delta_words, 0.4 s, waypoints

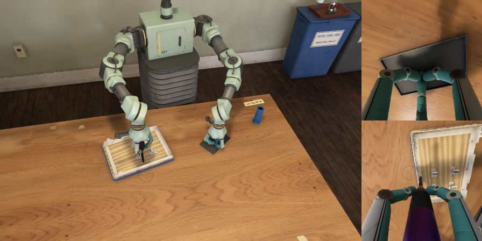R -162 999 768, -1 100 4, 20 -3 98, 24, tips 0 -22 145, 16 8 144, -17 8 144. L 203 1165 920, 0 100 0, 49 0 87, 5, tips 0 11 130, 9 -5 130, -9 -5 130. Base. Camera 1165, 1 73 68, 100 -2 0

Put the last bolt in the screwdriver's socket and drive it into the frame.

R up 1 tipaway 0 close 15t502525486i468479471m523486484 L down 1 tipaway 0 close 5t500498500i498501499m502501499 B500500500
